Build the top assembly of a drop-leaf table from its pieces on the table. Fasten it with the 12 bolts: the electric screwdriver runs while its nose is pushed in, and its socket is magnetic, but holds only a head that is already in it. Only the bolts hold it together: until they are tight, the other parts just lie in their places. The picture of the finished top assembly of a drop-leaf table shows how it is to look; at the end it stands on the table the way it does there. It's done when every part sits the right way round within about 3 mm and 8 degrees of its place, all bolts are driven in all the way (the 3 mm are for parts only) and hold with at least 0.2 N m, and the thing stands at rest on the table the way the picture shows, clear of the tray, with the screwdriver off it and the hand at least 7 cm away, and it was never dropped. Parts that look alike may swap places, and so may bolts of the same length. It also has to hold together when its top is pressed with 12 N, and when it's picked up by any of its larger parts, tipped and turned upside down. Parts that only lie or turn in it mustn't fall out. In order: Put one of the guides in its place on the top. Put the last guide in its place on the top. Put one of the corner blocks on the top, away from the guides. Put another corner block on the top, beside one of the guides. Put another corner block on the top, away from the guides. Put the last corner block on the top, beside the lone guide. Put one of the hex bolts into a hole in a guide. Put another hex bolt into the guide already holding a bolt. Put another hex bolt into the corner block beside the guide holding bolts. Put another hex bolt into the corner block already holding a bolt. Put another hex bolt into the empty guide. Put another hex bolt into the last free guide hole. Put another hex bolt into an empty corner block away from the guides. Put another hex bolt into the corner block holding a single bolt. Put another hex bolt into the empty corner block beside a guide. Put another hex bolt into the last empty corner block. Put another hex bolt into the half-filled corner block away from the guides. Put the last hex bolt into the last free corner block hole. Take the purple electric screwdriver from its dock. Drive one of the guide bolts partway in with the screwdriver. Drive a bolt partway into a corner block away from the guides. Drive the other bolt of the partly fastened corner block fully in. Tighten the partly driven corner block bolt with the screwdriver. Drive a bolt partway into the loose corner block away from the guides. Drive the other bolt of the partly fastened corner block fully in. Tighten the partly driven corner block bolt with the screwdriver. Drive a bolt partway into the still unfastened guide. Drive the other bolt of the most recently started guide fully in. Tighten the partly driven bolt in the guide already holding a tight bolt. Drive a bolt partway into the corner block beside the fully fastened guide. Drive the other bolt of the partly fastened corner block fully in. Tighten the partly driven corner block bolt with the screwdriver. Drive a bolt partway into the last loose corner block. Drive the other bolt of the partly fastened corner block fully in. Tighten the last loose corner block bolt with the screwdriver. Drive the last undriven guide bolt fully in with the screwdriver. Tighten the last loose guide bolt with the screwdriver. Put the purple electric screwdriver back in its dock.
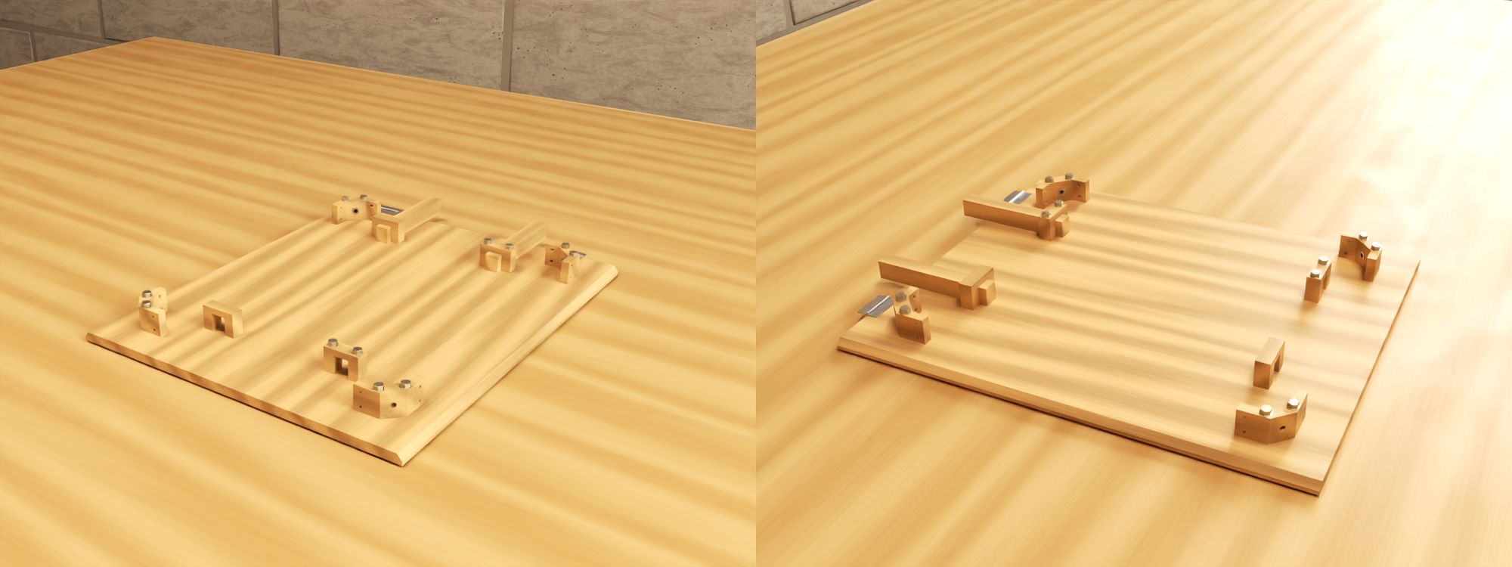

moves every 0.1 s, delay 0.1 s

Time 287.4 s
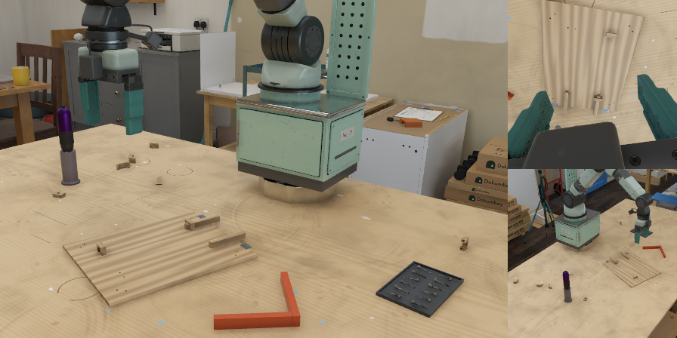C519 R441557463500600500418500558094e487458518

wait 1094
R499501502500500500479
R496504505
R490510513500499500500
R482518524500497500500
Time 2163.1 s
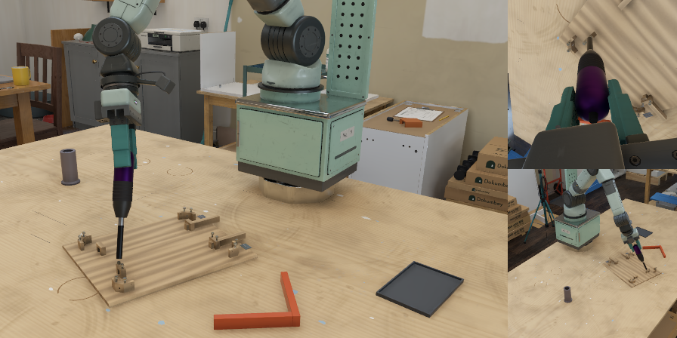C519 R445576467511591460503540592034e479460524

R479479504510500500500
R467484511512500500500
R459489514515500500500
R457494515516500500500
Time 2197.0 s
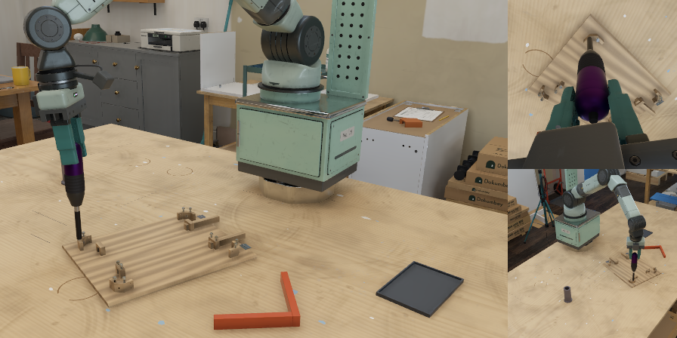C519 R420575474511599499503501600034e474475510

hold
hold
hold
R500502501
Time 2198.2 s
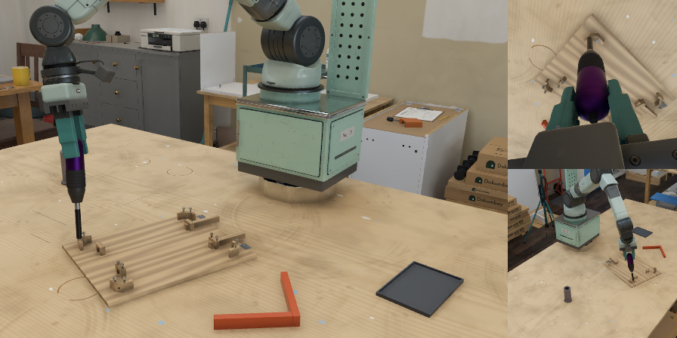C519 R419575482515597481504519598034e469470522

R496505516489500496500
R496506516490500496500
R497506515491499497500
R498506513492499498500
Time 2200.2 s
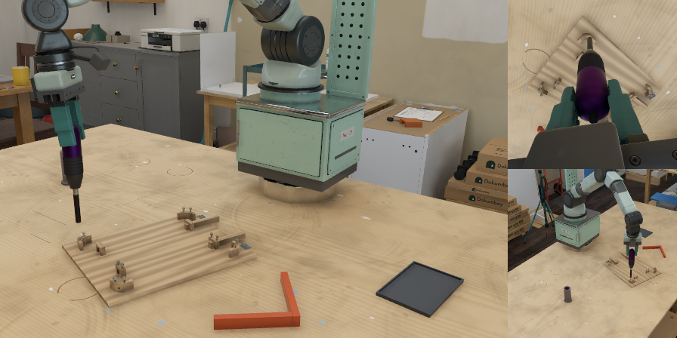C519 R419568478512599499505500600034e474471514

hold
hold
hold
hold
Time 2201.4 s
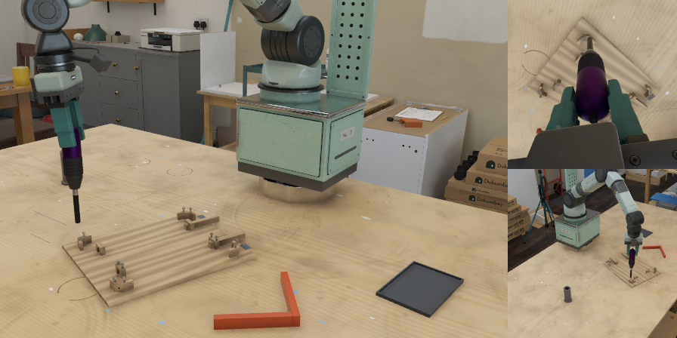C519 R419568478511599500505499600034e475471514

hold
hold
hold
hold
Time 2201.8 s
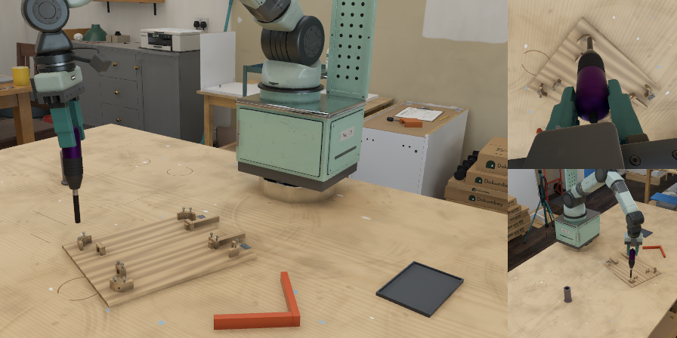C519 R419568478511599500505499600034e475471514

hold
hold
hold
hold
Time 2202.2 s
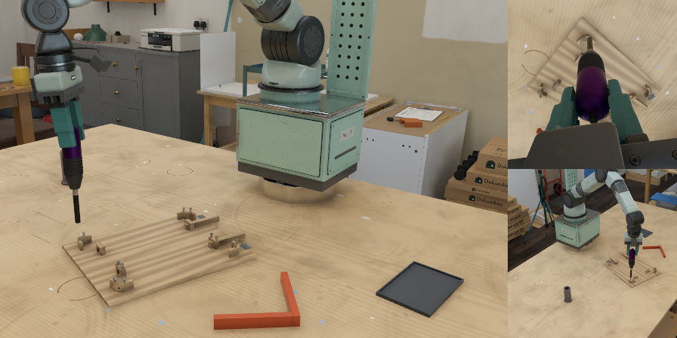C519 R419568478511599500505499600034e475471514

hold
hold
hold
hold
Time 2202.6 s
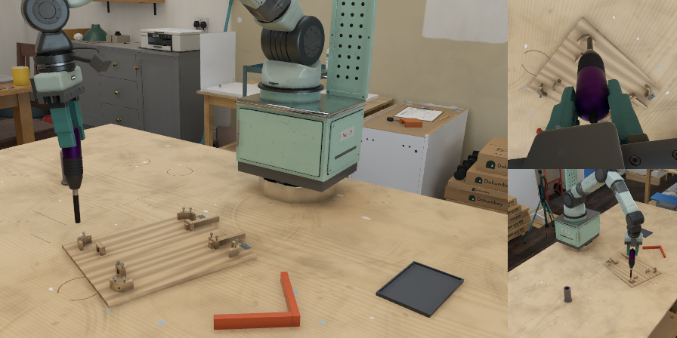C519 R419568478511599500505499600034e475471514

hold
hold
hold
hold
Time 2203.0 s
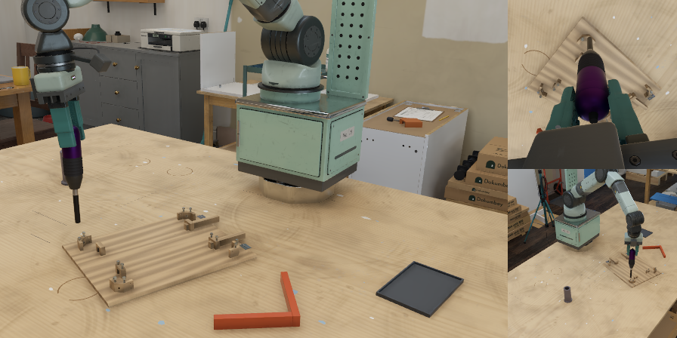C519 R419568478511599500505499600034e475471514

hold
hold
hold
hold
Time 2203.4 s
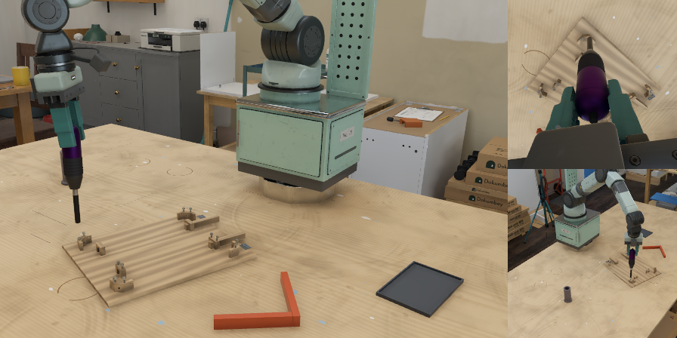C519 R419568478511599500505499600034e475471514

hold
hold
hold
hold
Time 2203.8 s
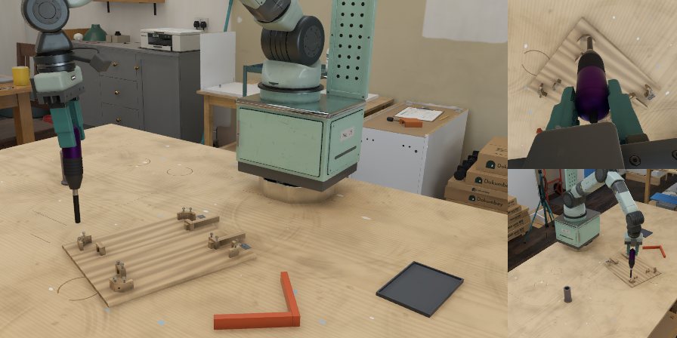C519 R419568478511599500505499600034e475471514

hold
hold
hold
hold
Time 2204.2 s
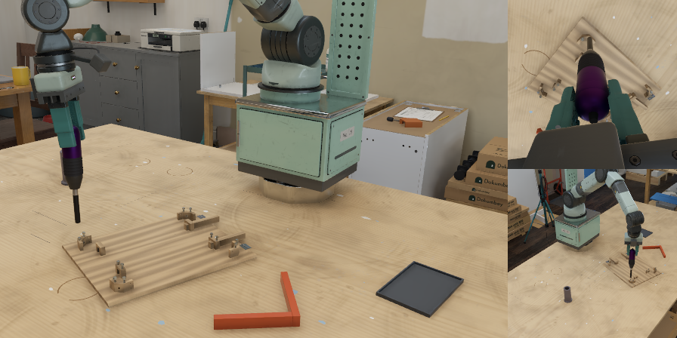C519 R419568478511599500505499600034e475471514

hold
hold
hold
hold
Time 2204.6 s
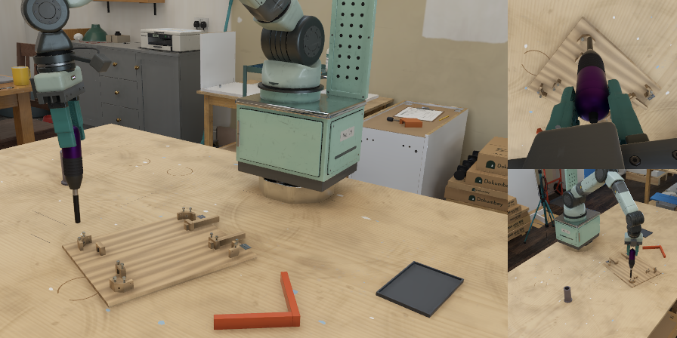C519 R419568478511599500505499600034e475471514

hold
hold
hold
hold
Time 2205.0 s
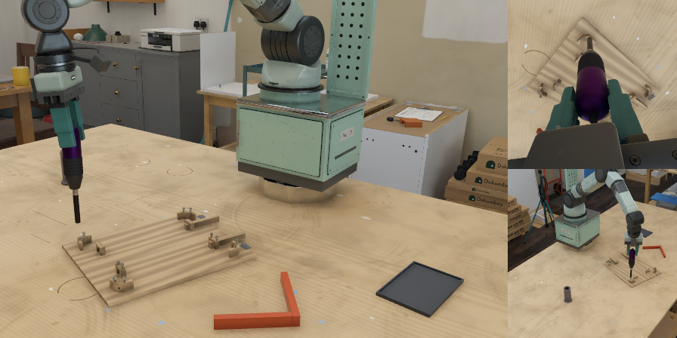C519 R419568478511599500505499600034e475471514

hold
hold
hold
hold
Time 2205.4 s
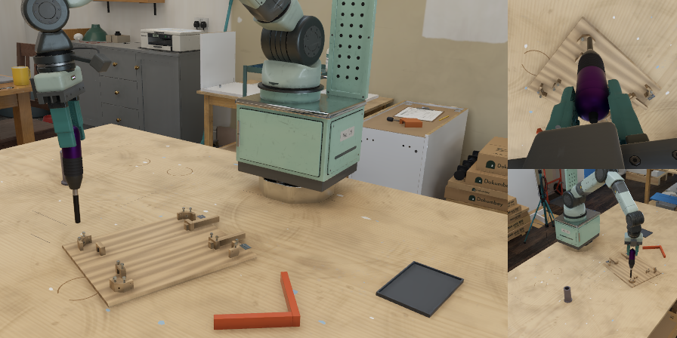C519 R419568478511599500505499600034e475471514

hold
hold
hold
hold
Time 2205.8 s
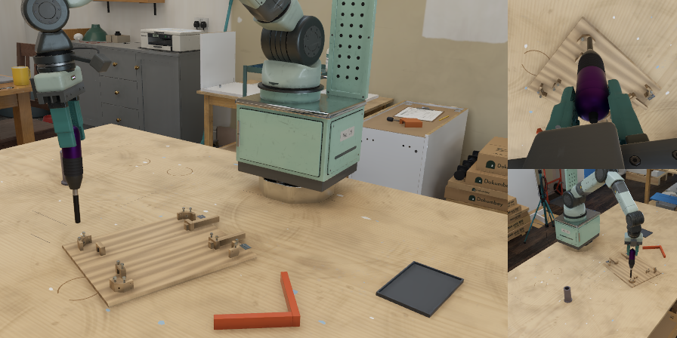C519 R419568478511599500505499600034e475471514

hold
hold
hold
hold
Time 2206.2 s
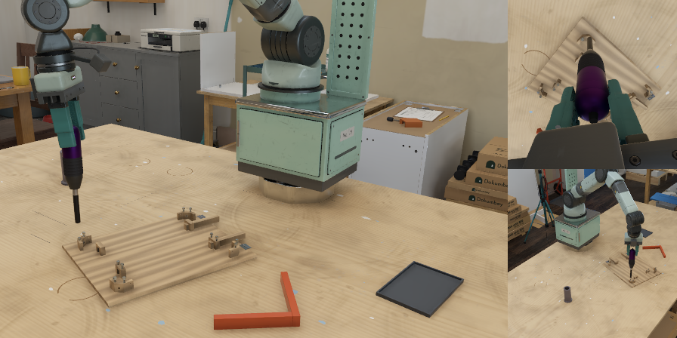C519 R419568478511599500505499600034e475471514

hold
hold
hold
hold
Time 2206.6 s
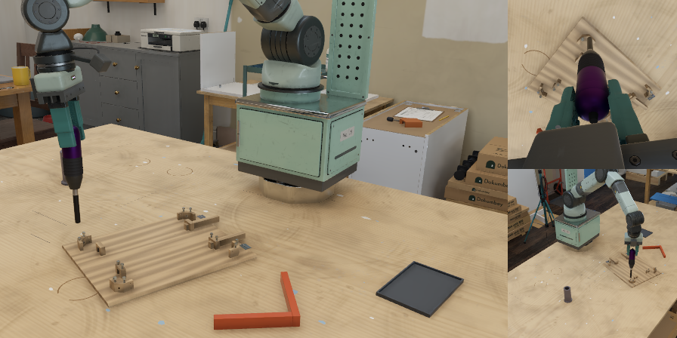C519 R419568478511599500505499600034e475471514

hold
hold
hold
hold
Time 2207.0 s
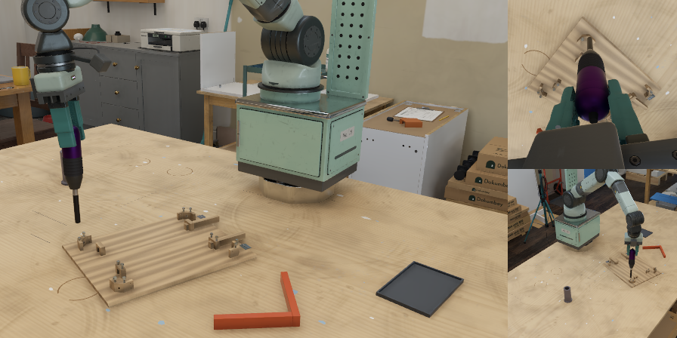C519 R419568478511599500505499600034e475471514

hold
hold
hold
hold
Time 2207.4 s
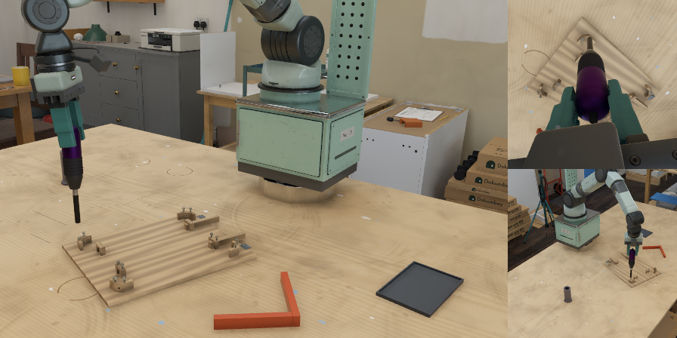C519 R419568478511599500505499600034e475471514

hold
hold
hold
hold
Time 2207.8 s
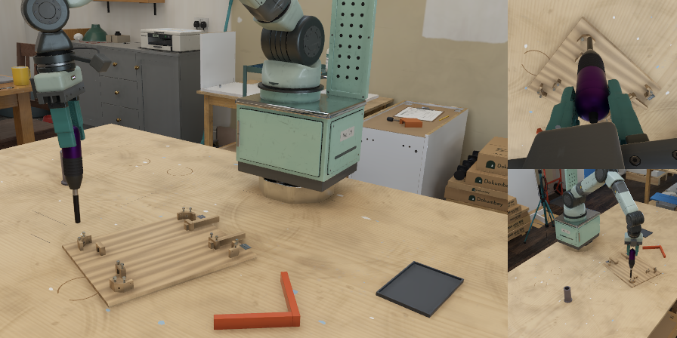C519 R419568478511599500505499600034e475471514

hold
hold
hold
hold
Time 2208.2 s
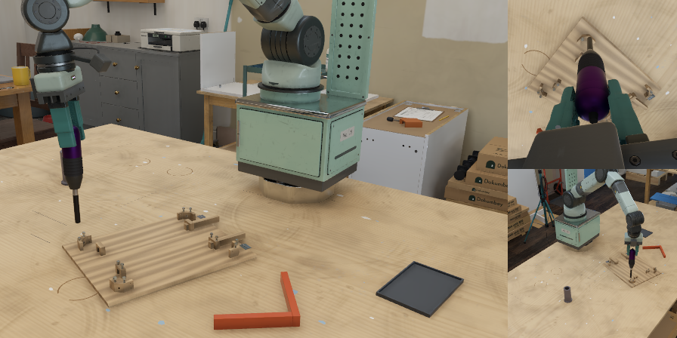C519 R419568478511599500505499600034e475471514

hold
hold
hold
hold
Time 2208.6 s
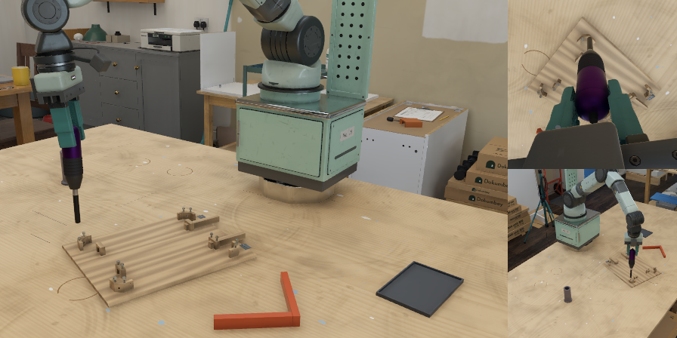C519 R419568478511599500505499600034e475471514

hold
hold
hold
hold
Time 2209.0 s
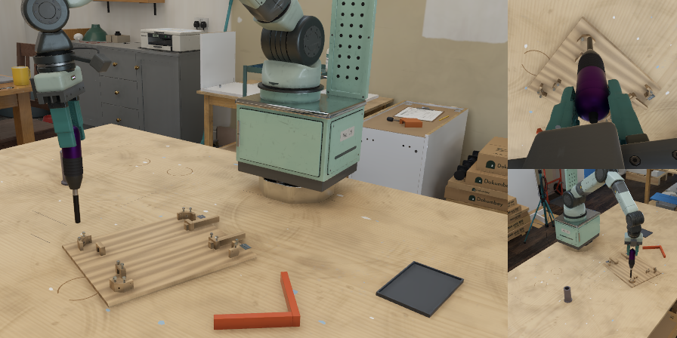C519 R419568478511599500505499600034e475471514

hold
hold
hold
hold
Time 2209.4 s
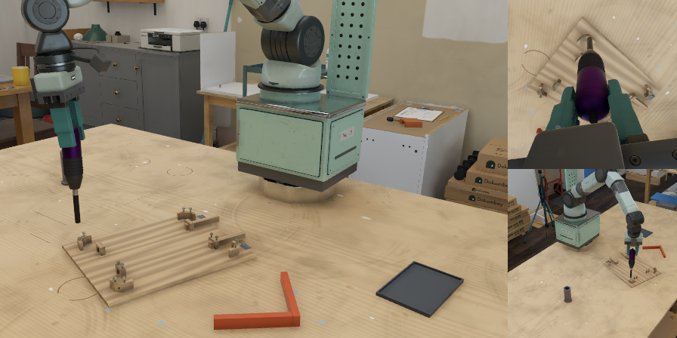C519 R419568478511599500505499600034e475471514

hold
hold
hold
hold
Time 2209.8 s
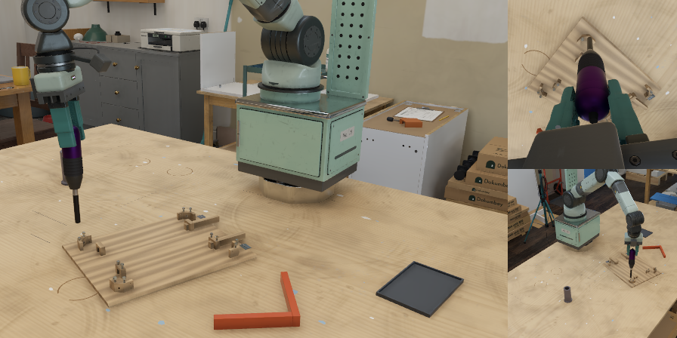C519 R419568478511599500505499600034e475471514

hold
hold
hold
hold
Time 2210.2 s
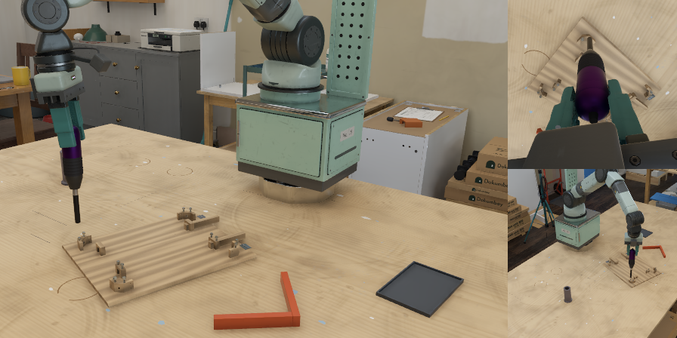C519 R419568478511599500505499600034e475471514

hold
hold
hold
hold
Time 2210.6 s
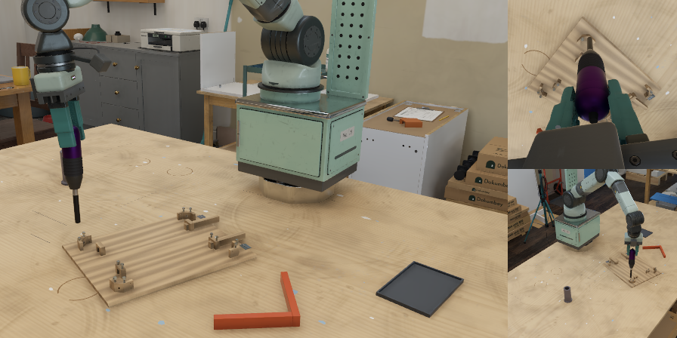C519 R419568478511599500505499600034e475471514

hold
hold
hold
hold
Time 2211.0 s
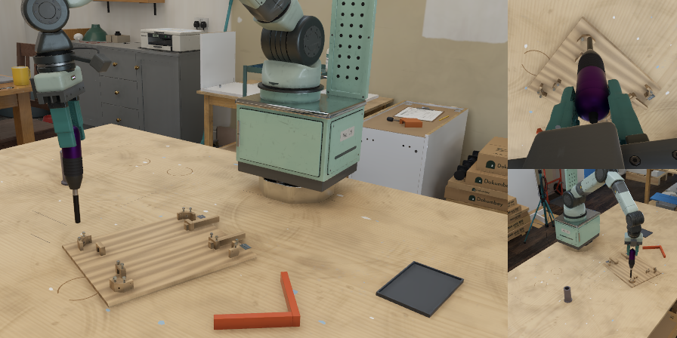C519 R419568478511599500505499600034e475471514

hold
hold
hold
hold
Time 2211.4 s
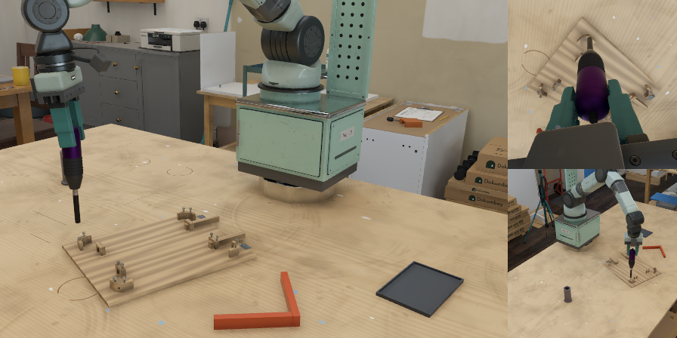C519 R419568478511599500505499600034e475471514

hold
R502500500
R505501500
R506503500500500499500
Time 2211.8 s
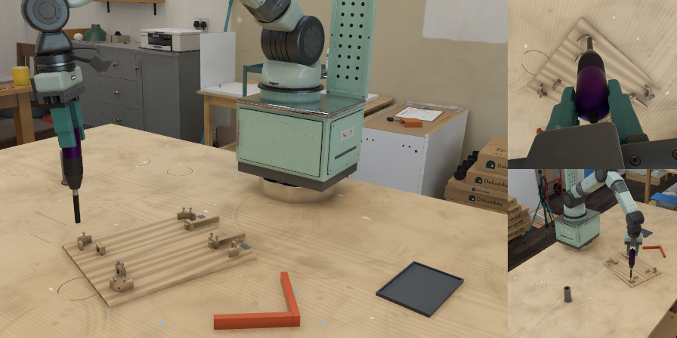C519 R419568478511599500505499600034e475471514

R505506499
R503509500
R502508500
R500504500
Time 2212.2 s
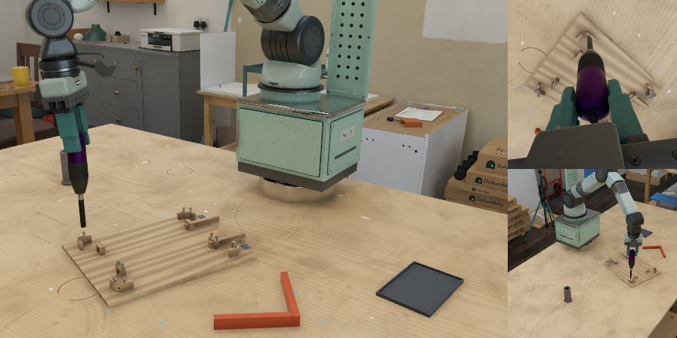C519 R421571478512599500505499600034e475471513

R500501500
R499500500
hold
hold
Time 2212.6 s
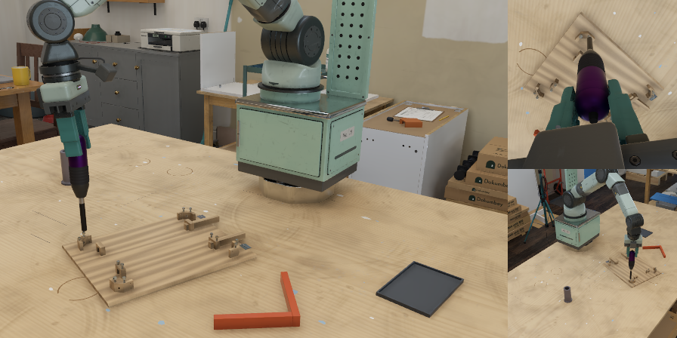C519 R421572478512599500505499600034e475472513

hold
hold
hold
hold
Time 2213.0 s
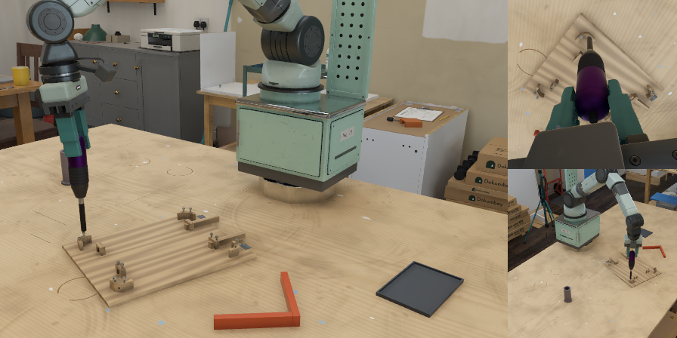C519 R421572478512599500505499600034e474472513

hold
hold
hold
hold
